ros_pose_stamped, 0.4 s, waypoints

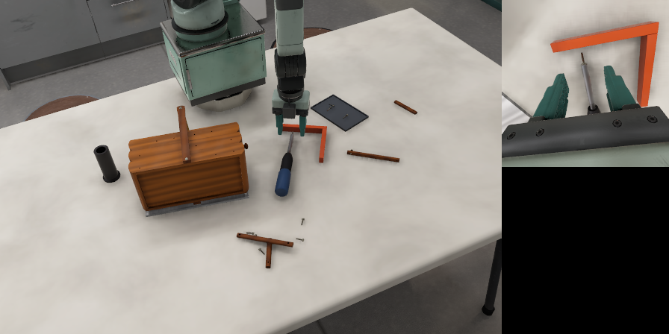R 316 100 44, -2 1 -100, 55 84 -1, 51. Camera 1240 -336 920, -67 22 -70, 38 92 -8
pose: {position: {x: 0.3156, y: 0.0999, z: 0.0437}, orientation: {x: -0.286, y: -0.958, z: -0.001, w: 0.012}}
gripper: {position: 0.0515}

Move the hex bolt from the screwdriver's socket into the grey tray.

pose: {position: {x: 0.3042, y: 0.1079, z: 0.0528}, orientation: {x: -0.278, y: -0.932, z: -0.067, w: 0.223}}
gripper: {position: 0.0181}
